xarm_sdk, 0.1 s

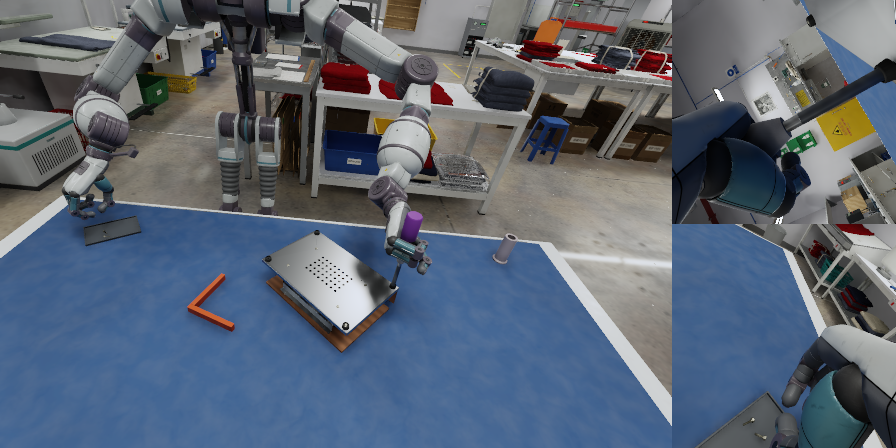R 568 -290 837, 0 0 -100, 88 -48 0, 1, tips 24 43 133, 27 74 136, 8 54 92. L 792 645 990, 65 76 -2, -75 65 -8, 0, tips 48 -74 129, 29 -47 85, 8 -47 83. Base. Camera 1327 406 1461, -80 2 -60, -5 99 10
right.set_servo_cartesian([568.1, -290.1, 837.0, 179.9, 0.0, 61.5])
right.set_gripper_position(4)
right.move_thumb(24.4, 42.9, 133.1)
right.move_index(26.8, 73.8, 135.8)
right.move_middle(8.3, 54.0, 92.5)
left.set_servo_cartesian([792.4, 644.8, 990.1, -104.2, 85.1, -55.0])
left.set_gripper_position(0)
left.move_thumb(47.9, -74.2, 129.2)
left.move_index(29.4, -47.1, 85.2)
left.move_middle(7.6, -47.2, 83.4)
base.move(0.0, 0.0, 0.0)

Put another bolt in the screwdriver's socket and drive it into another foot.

right.set_servo_cartesian([567.0, -290.5, 836.4, 180.0, 0.0, 61.5])
right.set_gripper_position(2)
right.move_thumb(24.4, 42.7, 133.1)
right.move_index(26.8, 73.7, 135.7)
right.move_middle(8.2, 54.1, 92.4)
left.set_servo_cartesian([792.4, 644.8, 996.9, -108.9, 84.8, -59.6])
left.move_thumb(46.2, -77.9, 127.5)
left.move_index(31.2, -56.9, 71.9)
left.move_middle(7.7, -57.9, 73.0)
base.move(0.0, -0.1, 0.0)
